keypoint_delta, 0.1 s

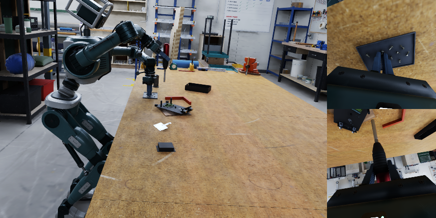R 35 224 1692, 78 61 14, -18 0 98, 34. L -62 493 1899, 3 100 -2, 46 0 89, 7. Base. Camera 511, 2 30 95, 100 -6 0

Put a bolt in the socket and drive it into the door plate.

R499499500494500533507500467 L500505500502500504498500496
